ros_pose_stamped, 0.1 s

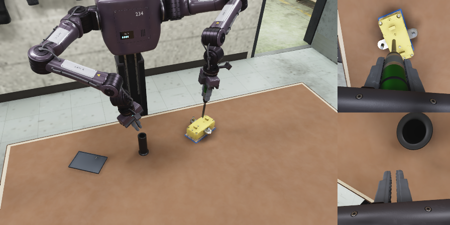R 434 -74 857, -7 30 -95, 46 -84 -30, 8. L 455 251 977, -1 -8 -100, 100 -1 -1, 29. Base. Camera 1359 -214 1736, -72 23 -65, 31 95 -1
right_pose: {position: {x: 0.4336, y: -0.0738, z: 0.8568}, orientation: {x: -0.959, y: -0.238, z: -0.003, w: 0.156}}
right_gripper: {position: 0.0076}
left_pose: {position: {x: 0.4552, y: 0.2507, z: 0.9766}, orientation: {x: 0.709, y: 0.705, z: -0.031, w: 0.027}}
left_gripper: {position: 0.0294}
base: {forward: 0.0000, left: 0.0000, turn_left: 0.000}

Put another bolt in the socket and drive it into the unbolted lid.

right_pose: {position: {x: 0.4381, y: -0.1142, z: 0.8510}, orientation: {x: -0.983, y: -0.077, z: 0.033, w: 0.163}}
right_gripper: {position: 0.0088}
left_pose: {position: {x: 0.4569, y: 0.2514, z: 0.9683}, orientation: {x: 0.708, y: 0.706, z: -0.012, w: 0.009}}
left_gripper: {position: 0.0000}
base: {forward: 0.0000, left: 0.0001, turn_left: 0.000}
